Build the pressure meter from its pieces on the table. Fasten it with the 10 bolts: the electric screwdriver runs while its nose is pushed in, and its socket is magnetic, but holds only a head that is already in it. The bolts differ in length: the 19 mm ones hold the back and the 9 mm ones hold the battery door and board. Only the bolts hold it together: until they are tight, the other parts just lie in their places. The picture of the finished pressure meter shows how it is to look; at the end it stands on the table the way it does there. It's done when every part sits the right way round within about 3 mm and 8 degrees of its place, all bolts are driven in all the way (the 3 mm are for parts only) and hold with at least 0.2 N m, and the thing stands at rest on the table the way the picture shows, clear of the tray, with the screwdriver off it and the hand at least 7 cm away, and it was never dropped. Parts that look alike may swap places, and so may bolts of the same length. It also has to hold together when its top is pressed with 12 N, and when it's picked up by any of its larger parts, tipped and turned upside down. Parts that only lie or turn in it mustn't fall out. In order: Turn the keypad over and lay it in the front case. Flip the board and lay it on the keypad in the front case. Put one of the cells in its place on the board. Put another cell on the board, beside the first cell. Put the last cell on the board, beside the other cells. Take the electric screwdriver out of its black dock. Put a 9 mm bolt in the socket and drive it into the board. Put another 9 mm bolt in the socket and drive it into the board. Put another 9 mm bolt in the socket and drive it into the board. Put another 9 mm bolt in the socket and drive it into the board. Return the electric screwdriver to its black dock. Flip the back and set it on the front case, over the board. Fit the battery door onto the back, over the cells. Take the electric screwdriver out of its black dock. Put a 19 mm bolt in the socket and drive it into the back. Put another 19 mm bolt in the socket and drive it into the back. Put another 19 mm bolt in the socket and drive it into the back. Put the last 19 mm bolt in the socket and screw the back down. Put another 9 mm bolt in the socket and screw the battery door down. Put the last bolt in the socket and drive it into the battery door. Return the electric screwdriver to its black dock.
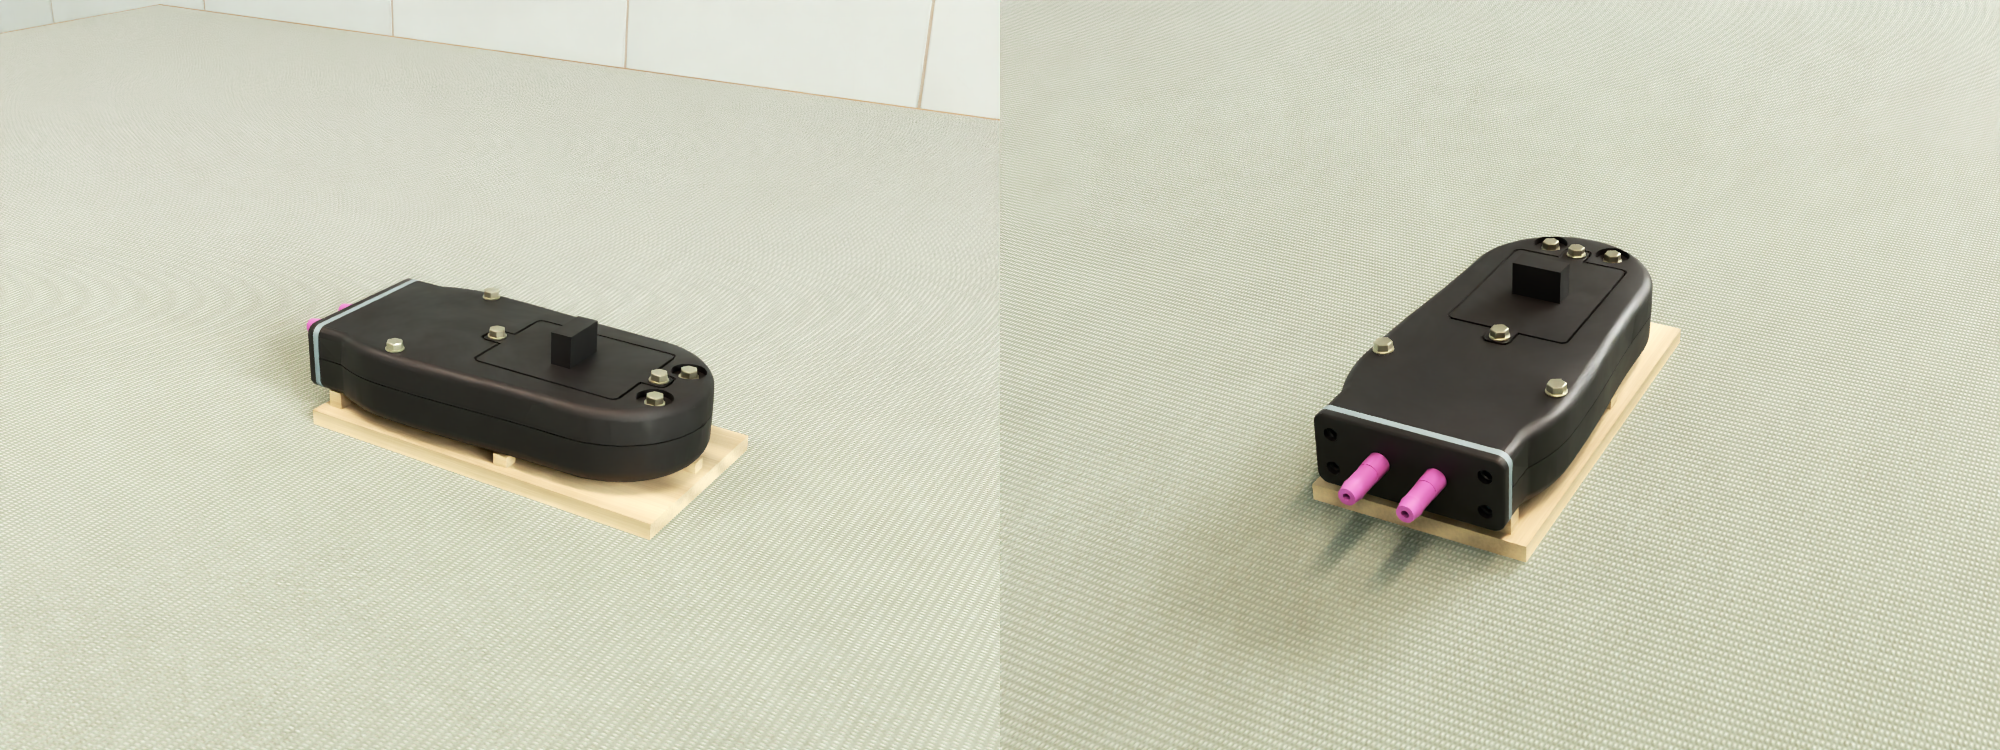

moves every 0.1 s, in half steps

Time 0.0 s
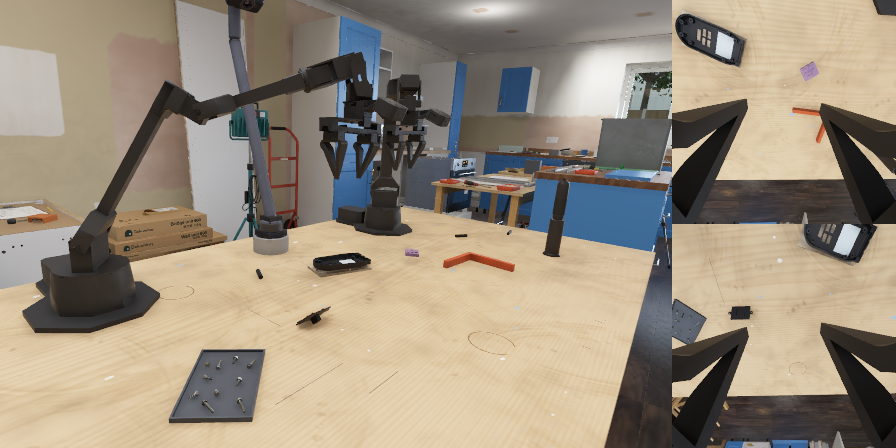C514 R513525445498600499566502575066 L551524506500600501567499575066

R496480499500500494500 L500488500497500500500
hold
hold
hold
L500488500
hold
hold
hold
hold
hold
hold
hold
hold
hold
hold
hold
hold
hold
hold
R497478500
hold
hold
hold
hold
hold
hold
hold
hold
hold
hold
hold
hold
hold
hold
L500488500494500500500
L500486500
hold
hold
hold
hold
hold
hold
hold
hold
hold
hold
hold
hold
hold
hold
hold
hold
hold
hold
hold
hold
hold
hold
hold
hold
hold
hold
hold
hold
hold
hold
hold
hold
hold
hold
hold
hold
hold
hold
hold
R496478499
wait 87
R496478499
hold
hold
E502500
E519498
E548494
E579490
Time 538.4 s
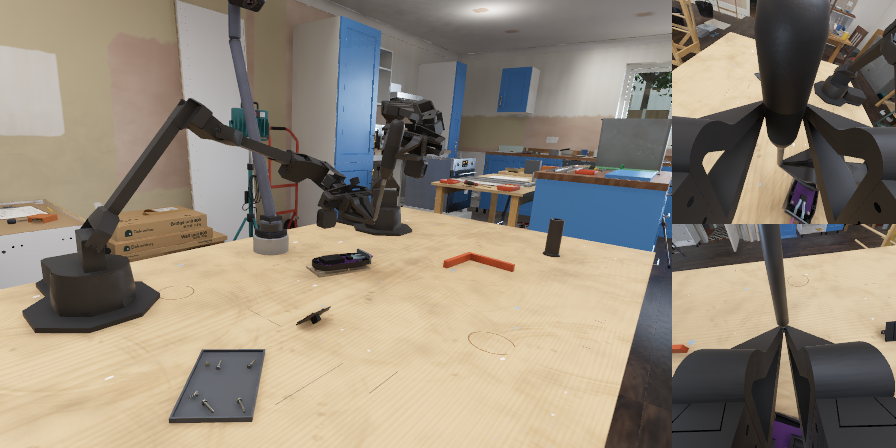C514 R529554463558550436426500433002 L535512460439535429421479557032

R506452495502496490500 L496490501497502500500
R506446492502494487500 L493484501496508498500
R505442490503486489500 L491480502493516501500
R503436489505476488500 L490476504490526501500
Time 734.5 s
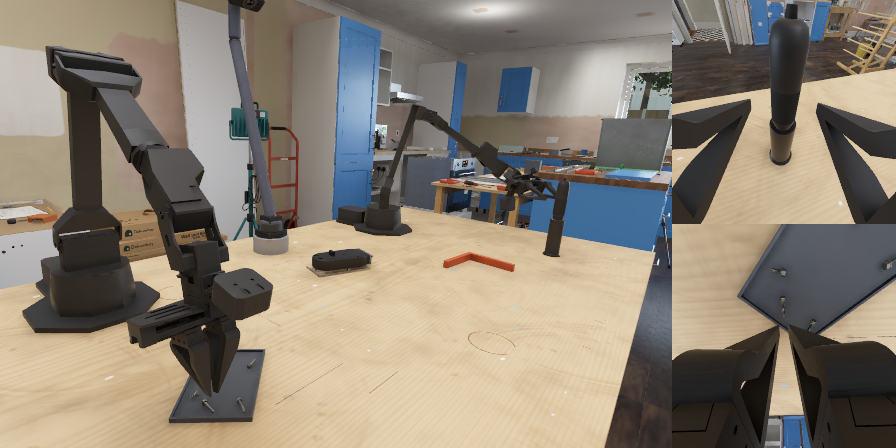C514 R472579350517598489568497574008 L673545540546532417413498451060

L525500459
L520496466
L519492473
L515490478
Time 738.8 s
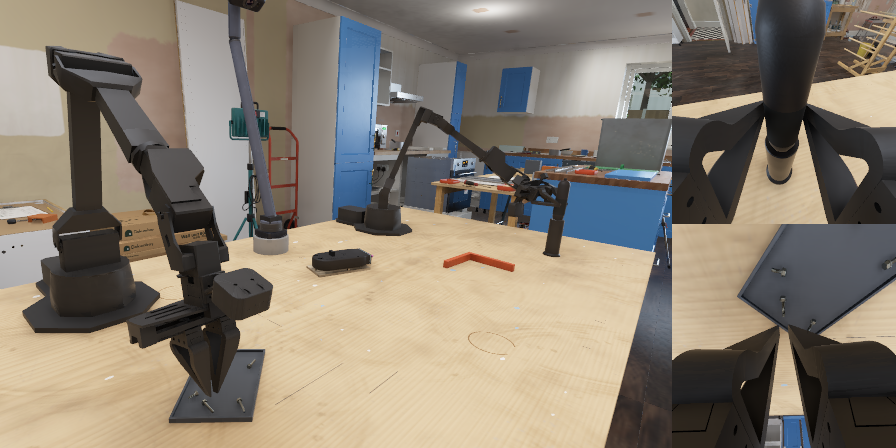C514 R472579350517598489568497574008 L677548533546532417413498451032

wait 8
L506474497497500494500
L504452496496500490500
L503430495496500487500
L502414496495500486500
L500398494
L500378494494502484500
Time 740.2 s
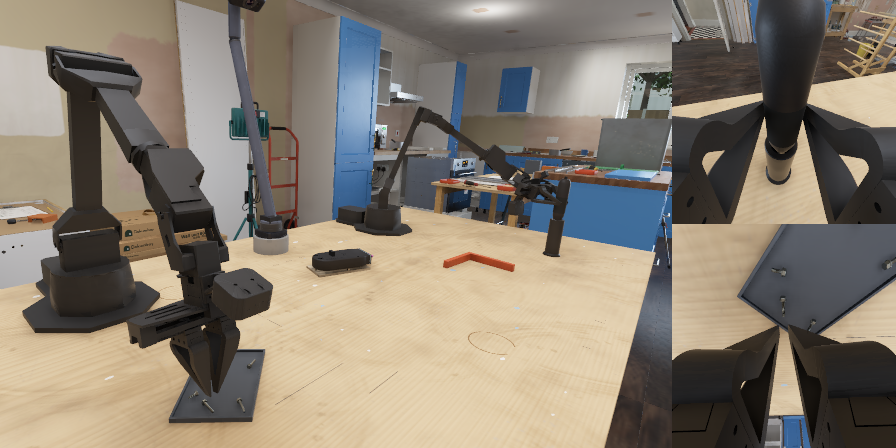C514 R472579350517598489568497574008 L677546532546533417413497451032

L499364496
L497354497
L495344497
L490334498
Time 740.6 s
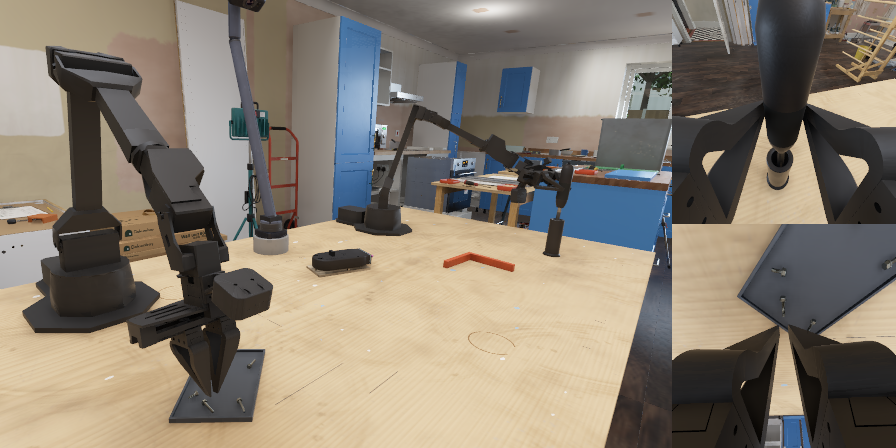C514 R472579350517598489568497574008 L677536532545532417413497451032

L486330494495502483500
L477332480495506483500
L467342463495510483500
L453360438495514483500
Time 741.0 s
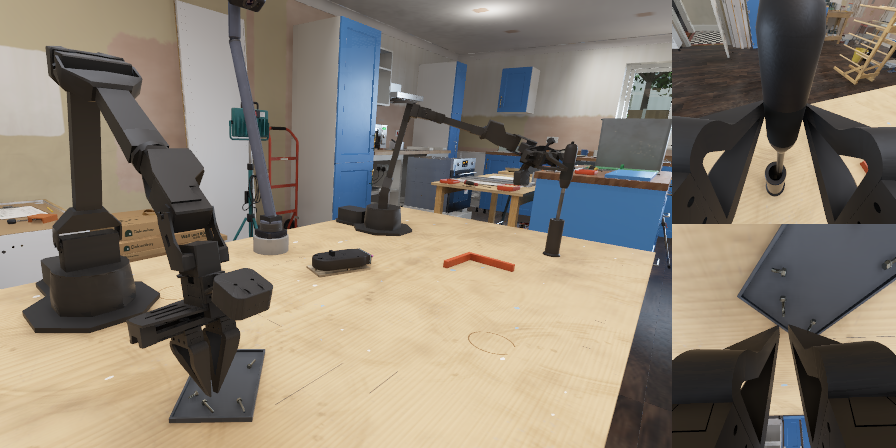C514 R472579350517598489568497574008 L676520529544532416412497453032

L438376416494518484500
L425392395492524483500
L416400385491526484500
L408406381491528484500
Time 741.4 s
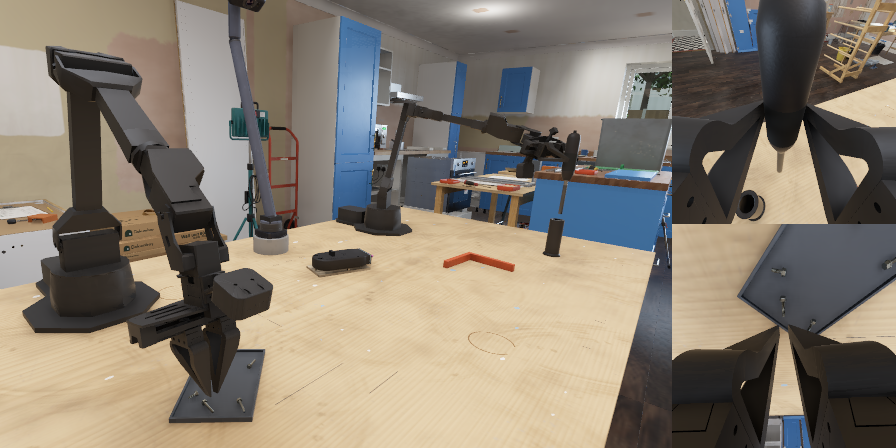C514 R472579350517598489568497574008 L667514514534530411407498464032

L398408382491528487500
L393410386491526487500
L389408390489526485500
L383406396488528487500
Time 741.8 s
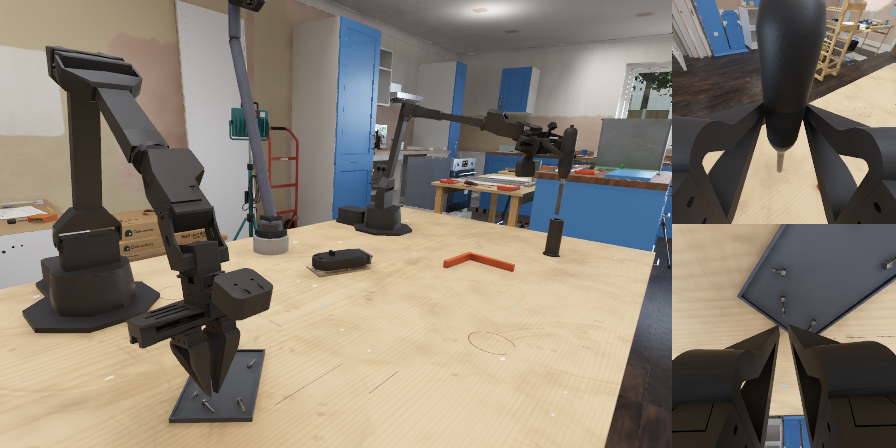C514 R472579350517598489568497574008 L655511498522530407403498476032

L380406401488528487500
L375406408487528488500
L370406412487528488500
L366406416487528488500
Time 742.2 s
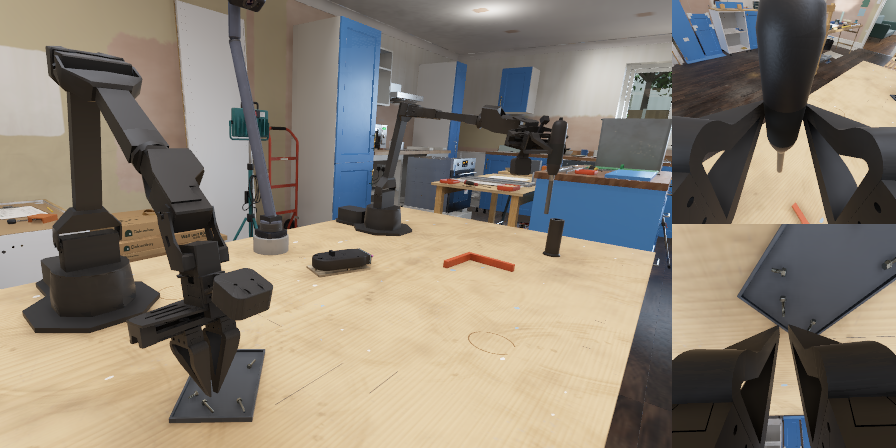C514 R472579350517598489568497574008 L636508480507528404400498493032

L361406420485528489500
L357406427485528489500
L355410434485528492500
L353418438486528494500
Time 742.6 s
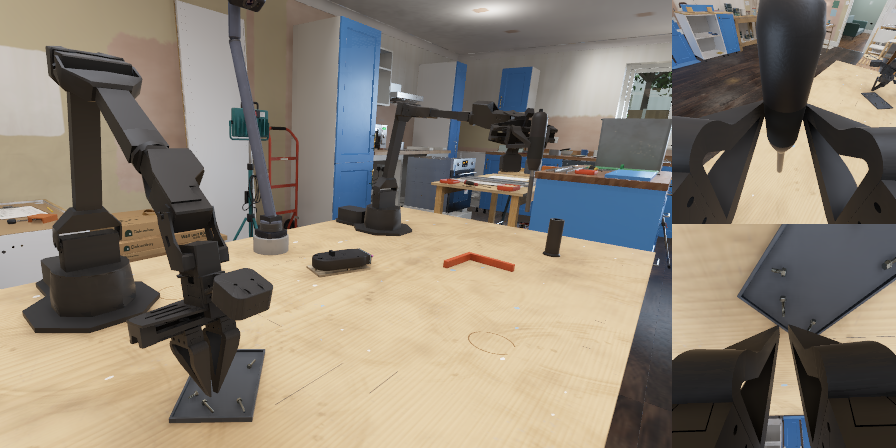C514 R472579350517598489568497574008 L616504468492527404400498508032

L356428441488526495500
L359444441492526497500
L360458443493526498500
L360468445494528500500
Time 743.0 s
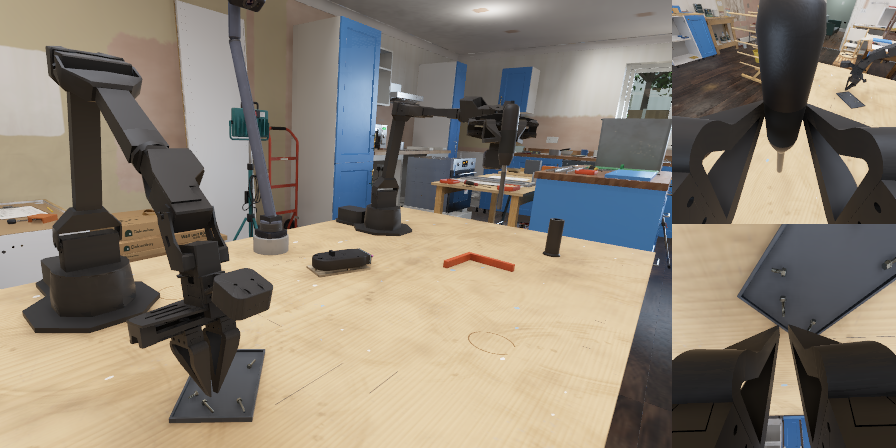C514 R472579350517598489568497574008 L595502458478526406402498522032

L360476448496526501500
L360480454496526501500
L356476462494526503500
L353476468494526503500
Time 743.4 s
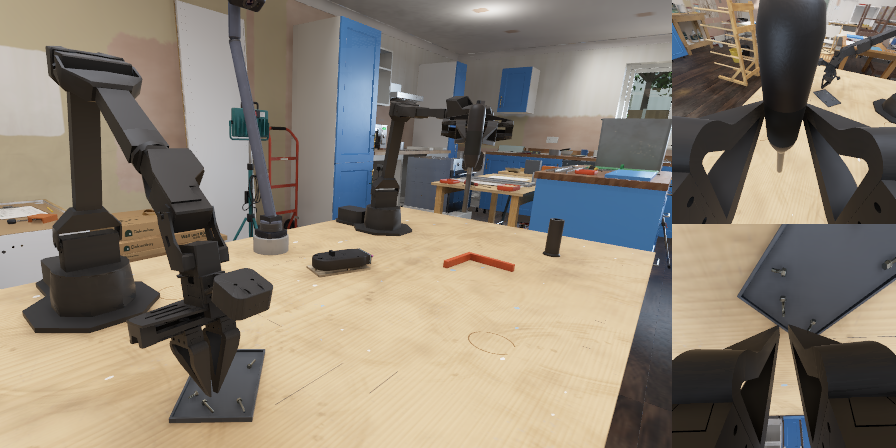C514 R472579350517598489568497574008 L574503451465527410407497536032

L353476473496526504500
L351474477496526504500
L351474483496526504500
L350474489494526503500
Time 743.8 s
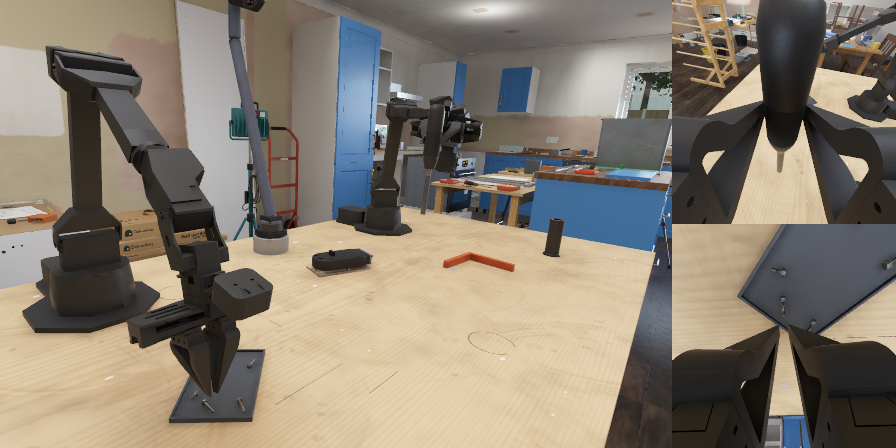C514 R472579350517598489568497574008 L555504448453527416412494547032

L349474496494526503500
L347474500496526504500
L347474506497526503500
L346474511497526503500
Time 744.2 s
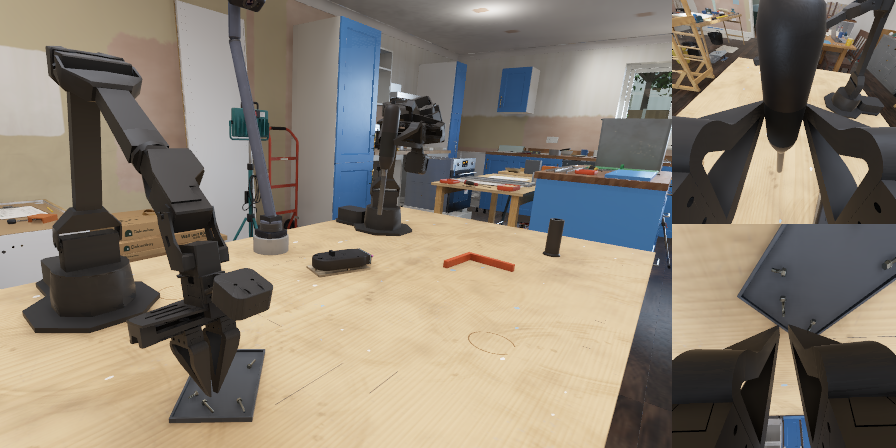C514 R472579350517598489568497574008 L532506447442528424419492559032

L347472518496526504500
L347472524496526504500
L350472530496526504500
L356476534497524505500
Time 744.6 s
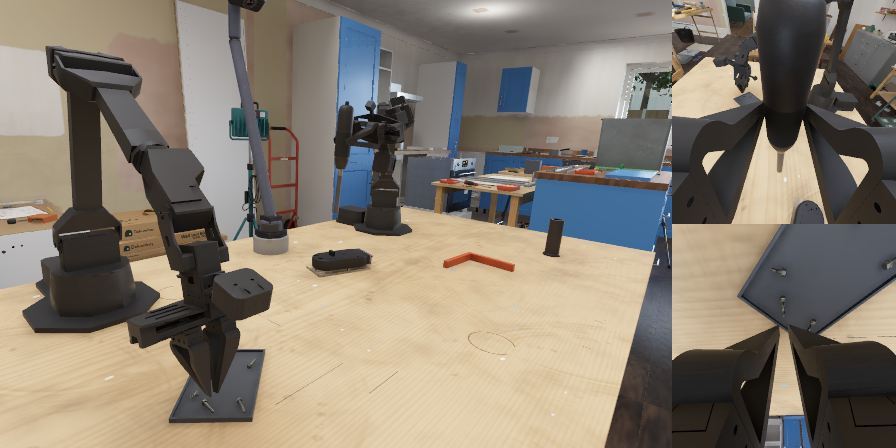C514 R472579350517598489568497574008 L506507451430529434430491571032

L368480535497522505500
L390492533498518504500
L418500528498514504500
L448500520
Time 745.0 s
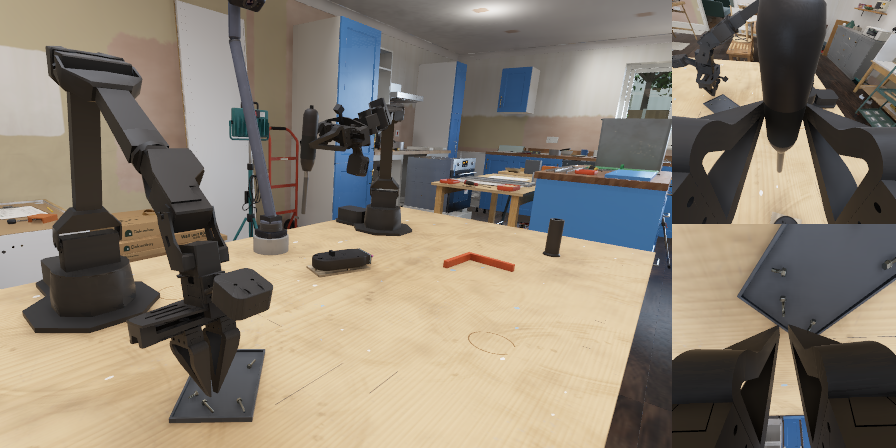C514 R472579350517598489568497574008 L491509455424529442437489577032

L472502511498504504500
hold
L496484504497500503500
L498466507493500504500
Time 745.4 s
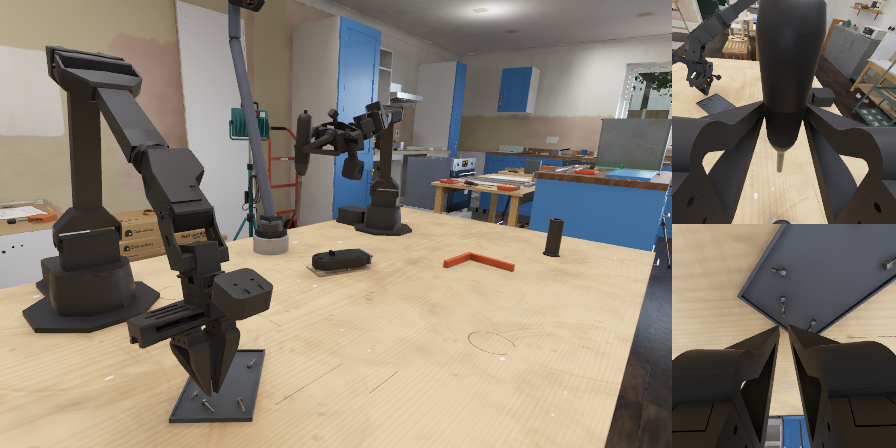C514 R472579350517598489568497574008 L488511456423529443438489578032

L501452510
L501450510490500504500
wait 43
R504488496
R501494499
R499502501499500499500
R496508504500502500500
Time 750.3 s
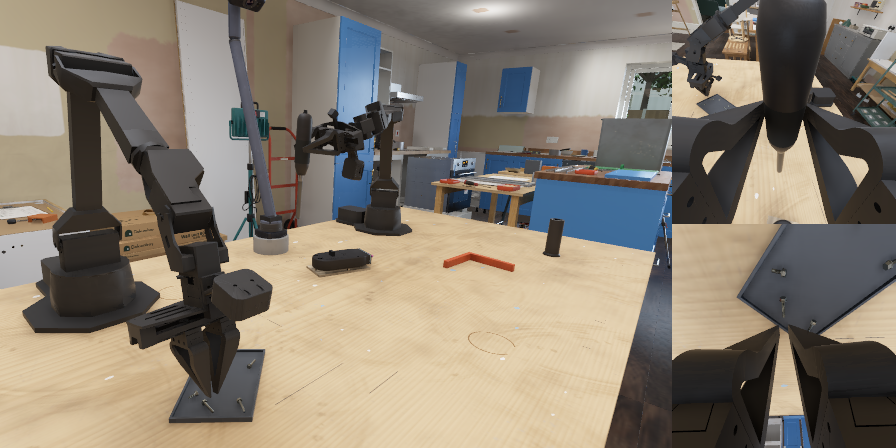C514 R472580350517598489568497574008 L488511456423529443438489578032

R494512505500504500500
R493518507500506500500
R493522507500506500500
R494524508500506500500
